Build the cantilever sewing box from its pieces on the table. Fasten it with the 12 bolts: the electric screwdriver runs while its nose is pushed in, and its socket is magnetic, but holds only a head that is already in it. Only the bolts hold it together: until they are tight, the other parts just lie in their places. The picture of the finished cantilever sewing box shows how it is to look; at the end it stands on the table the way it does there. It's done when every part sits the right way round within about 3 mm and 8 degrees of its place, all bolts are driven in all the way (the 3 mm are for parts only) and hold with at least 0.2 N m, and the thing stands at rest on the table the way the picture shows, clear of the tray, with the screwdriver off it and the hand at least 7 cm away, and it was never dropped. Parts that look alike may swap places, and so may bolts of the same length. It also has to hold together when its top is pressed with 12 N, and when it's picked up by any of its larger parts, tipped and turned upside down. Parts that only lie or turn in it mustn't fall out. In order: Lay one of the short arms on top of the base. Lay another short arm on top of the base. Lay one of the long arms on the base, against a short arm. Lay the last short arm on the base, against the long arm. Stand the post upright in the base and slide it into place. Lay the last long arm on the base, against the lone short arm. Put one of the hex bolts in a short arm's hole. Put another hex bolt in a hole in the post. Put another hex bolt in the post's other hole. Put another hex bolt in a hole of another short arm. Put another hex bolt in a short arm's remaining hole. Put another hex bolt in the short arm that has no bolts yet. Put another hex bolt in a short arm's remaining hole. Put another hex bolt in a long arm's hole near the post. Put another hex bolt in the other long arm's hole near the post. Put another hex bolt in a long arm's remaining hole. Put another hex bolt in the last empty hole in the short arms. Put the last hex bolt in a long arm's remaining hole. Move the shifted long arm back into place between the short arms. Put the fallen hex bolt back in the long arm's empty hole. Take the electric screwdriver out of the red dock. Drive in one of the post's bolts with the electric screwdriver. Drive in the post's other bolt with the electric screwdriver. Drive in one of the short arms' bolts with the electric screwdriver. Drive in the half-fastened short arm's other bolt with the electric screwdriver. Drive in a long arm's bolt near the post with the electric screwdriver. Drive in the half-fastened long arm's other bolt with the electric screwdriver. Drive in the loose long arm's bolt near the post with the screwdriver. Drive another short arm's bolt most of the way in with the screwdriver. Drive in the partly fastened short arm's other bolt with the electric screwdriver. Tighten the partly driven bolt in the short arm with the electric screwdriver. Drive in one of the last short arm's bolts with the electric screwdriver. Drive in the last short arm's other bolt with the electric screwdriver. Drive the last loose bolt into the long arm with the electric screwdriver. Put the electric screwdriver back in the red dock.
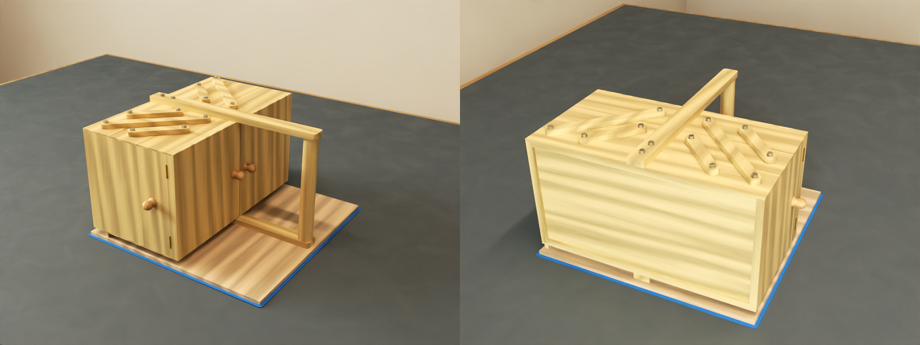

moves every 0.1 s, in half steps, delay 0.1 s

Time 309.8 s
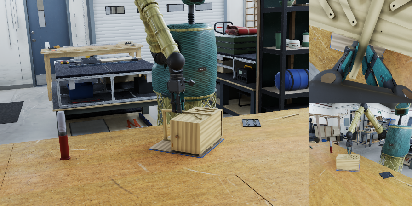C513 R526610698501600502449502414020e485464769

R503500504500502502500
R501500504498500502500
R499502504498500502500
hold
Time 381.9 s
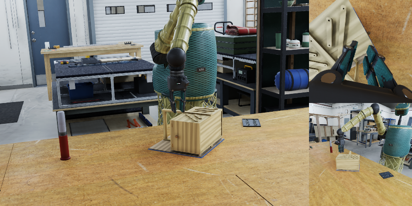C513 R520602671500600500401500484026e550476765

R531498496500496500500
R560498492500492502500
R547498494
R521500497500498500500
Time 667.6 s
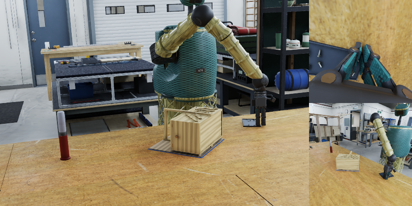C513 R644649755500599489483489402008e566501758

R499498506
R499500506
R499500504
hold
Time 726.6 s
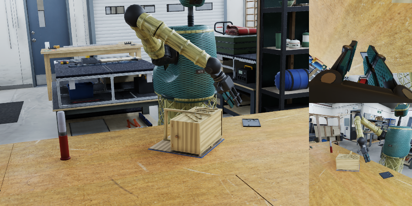C513 R601611721550586511435529570027e477497752

R519514523479470505500
R519514523479470505500
R517516520479470505500
R517518520481468506500
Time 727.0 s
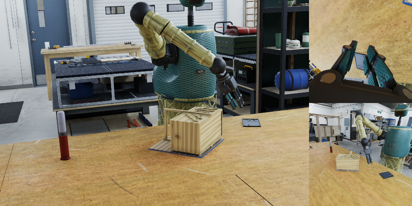C513 R605615725545589508420536549027e485494751

R517518520481468508500
R519518521483470508500
R519516521483470508500
R519516523483468506500
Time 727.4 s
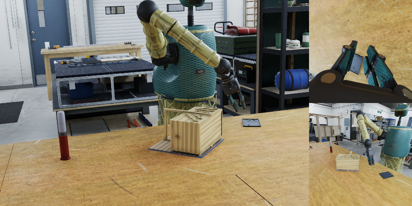C513 R609619729539592506410536524027e494492751

R519516523483466506500
R517516522483466508500
R519516521485468510500
R521516521485468508500
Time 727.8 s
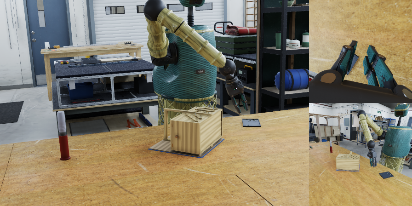C513 R613622734533594503406533496027e503490751

R521516523485466508500
R519518523487466508500
R519518521487468508500
R518518516487468510500
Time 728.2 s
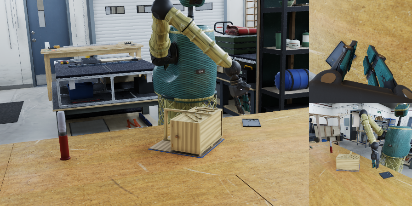C513 R618626739526596500408525470027e513489751

R514514514489472509500
R507508507496484503500
hold
R498498500500500500500
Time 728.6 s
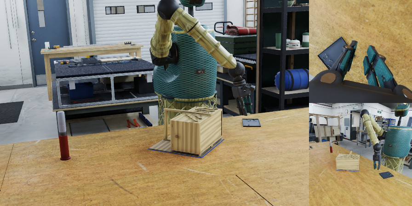C513 R620629741522598498413519454027e520490752

hold
hold
hold
hold
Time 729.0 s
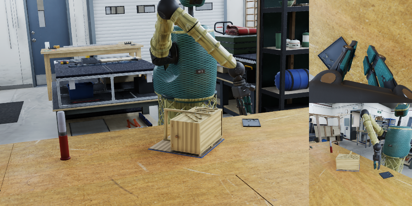C513 R620628741522598498413519454027e520490752

hold
hold
R504502503498496502500
R511508511495482505500
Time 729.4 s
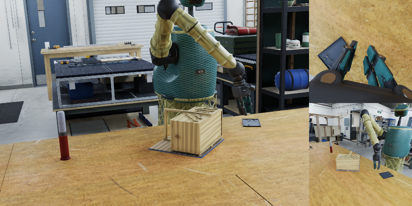C513 R620629741522598498413518454027e520490752

R518514518491470509500
R521518521489466511500
R523518523490466511500
R521516523490466511500
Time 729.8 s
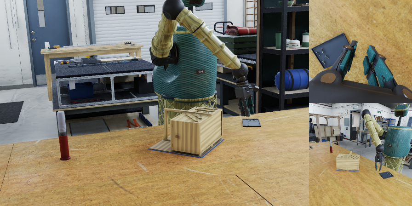C513 R624632745516599496424509435027e527490752

R519516521490466511500
R519516521492466511500
R519518523494466511500
R519518523494466511500
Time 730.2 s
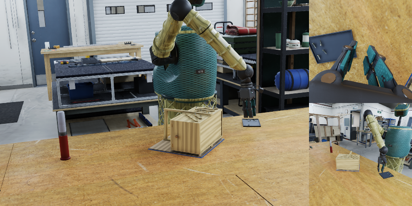C513 R628635749509599493443500418027e537492753

R519516523492466511500
R517516522494466511500e538514501
R515516520494468511500
R512520516497474510500
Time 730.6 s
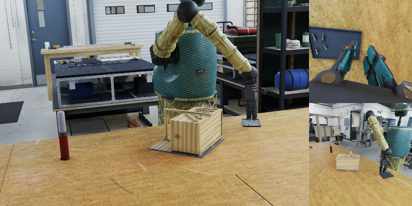C513 R632639754503600490466492406027e546495754

R511520511497480506500
R507518507497488504500
R503514504497494504500
R501512504500496502500
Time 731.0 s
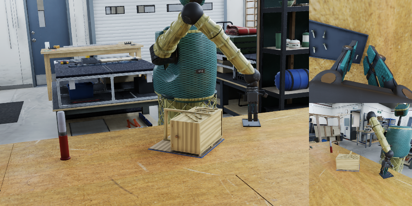C513 R634643756500599488479489403027e552497754

R500508502
hold
R500500500
hold
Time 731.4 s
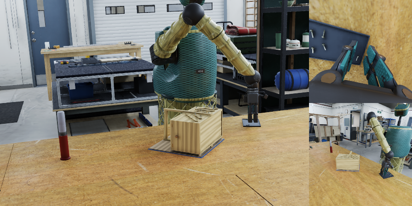C513 R634644756499599488480489403027e553498754

hold
hold
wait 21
R500500500500500500495
R500502500
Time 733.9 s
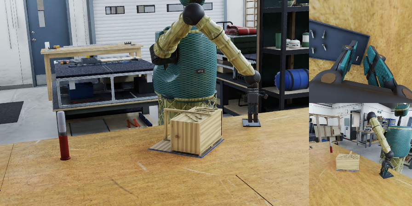C513 R634644756499599488480489403027e553498754

R500506500500500500483
R500510500
R500510498e501510494
R500510498
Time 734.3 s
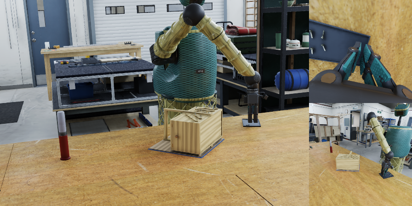C513 R634646756499599489480489403010e554499754

R500510500500498500500
R500512500
R500510500
R500508500
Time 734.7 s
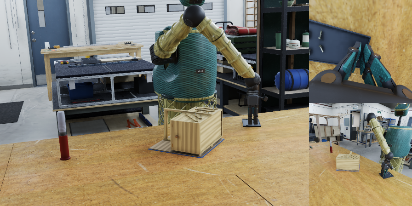C513 R634648756499599489481489403010e554501753

R500506500
R502504500
R502504500
R500500500
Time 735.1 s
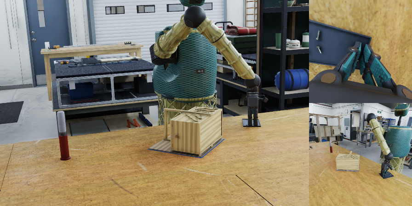C513 R634649756499599489481489403010e555502753

hold
hold
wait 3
R500500500500500500503
R500500500500500500503
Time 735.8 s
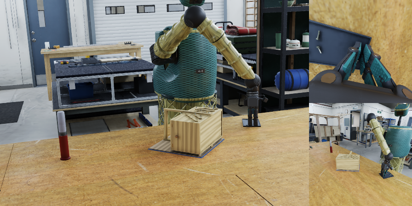C513 R634649756499599489481489403010e555502753

R500500500500500500497
hold
R501500504
hold
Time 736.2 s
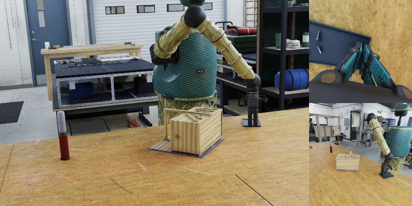C513 R634649756499599489481489403007e555502753

R501498506
R499498506
R499500506
R501500506
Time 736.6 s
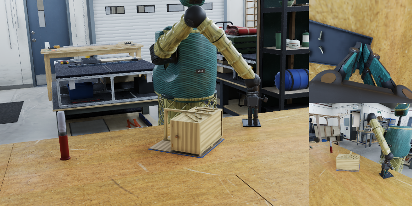C513 R634649757499599489481489402007e556501753

hold
R500500502
R500500502500500500504
hold
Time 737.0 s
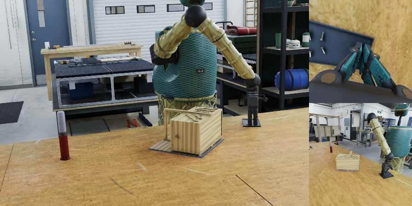C513 R634649758499599489481489403007e556501754

R500500500
hold
hold
hold
hold
